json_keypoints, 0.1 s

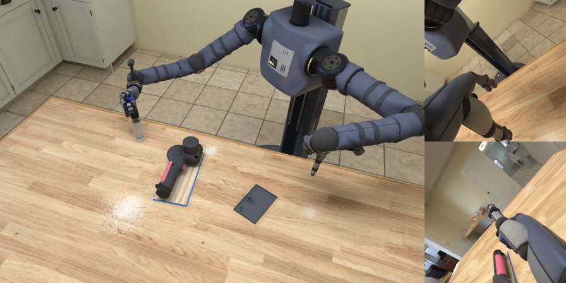R 692 -139 216, -17 98 1, 98 17 -1, 0, tips 66 94 80, 22 53 82, 5 50 82, -12 49 81, -29 53 80. L 290 408 181, 2 -3 -100, 75 66 0, 85, tips 15 3 125, 24 -97 126, 7 -97 125, -10 -40 66, -21 -39 60. Base. Camera 992 856 1016, -38 -60 -70, -84 53 0
{"right": {"points": [712.5, -256.8, 215.6, 681.7, -140.4, 216.4, 701.4, -136.9, 216.2], "thumb": [66.4, 93.9, 80.0], "index": [22.2, 52.8, 82.4], "middle": [4.9, 50.0, 81.7], "ring": [-12.0, 49.4, 80.6], "little": [-29.2, 52.8, 79.6]}, "left": {"points": [287.4, 410.8, 301.2, 329.8, 442.5, 181.2, 250.5, 372.9, 181.2], "thumb": [14.7, 3.5, 124.7], "index": [23.9, -96.9, 125.5], "middle": [6.5, -97.1, 125.4], "ring": [-10.2, -40.5, 66.2], "little": [-21.1, -39.3, 59.6]}, "base": [0.0, 0.0, 0.000]}

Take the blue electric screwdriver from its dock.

{"right": {"points": [712.1, -256.8, 217.6, 681.4, -140.4, 217.3, 701.1, -136.9, 217.1], "thumb": [48.2, 72.9, 100.1], "index": [21.2, 43.6, 69.3], "middle": [4.9, 42.8, 71.1], "ring": [-11.0, 40.8, 69.5], "little": [-27.2, 44.3, 72.1]}, "left": {"points": [286.8, 410.9, 301.2, 329.2, 442.5, 181.3, 250.1, 373.0, 181.3], "thumb": [15.2, 3.2, 124.7], "index": [23.9, -96.5, 125.5], "middle": [6.5, -96.5, 125.3], "ring": [-10.2, -40.5, 66.3]}, "base": [0.1, 0.0, 0.000]}
